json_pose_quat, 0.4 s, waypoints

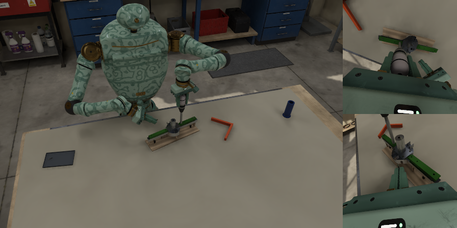R 438 21 98, 23 80 -56, 96 -27 0, 2. L 471 165 221, -1 0 -100, 26 -97 0, 36. Base. Camera 1556 -194 1159, -72 20 -66, 27 96 0
{"right": {"position": [0.438, 0.021, 0.098], "rotation": [0.282, -0.704, -0.534, -0.374], "gripper": 0.002}, "left": {"position": [0.471, 0.165, 0.221], "rotation": [0.002, 0.991, 0.130, -0.004], "gripper": 0.036}, "base": [0.000, 0.000, 0.000]}

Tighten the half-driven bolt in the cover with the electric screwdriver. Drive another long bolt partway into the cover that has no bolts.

{"right": {"gripper": 0.000}, "left": {"position": [0.471, 0.165, 0.217], "rotation": [0.002, 0.992, 0.130, -0.003], "gripper": 0.026}}
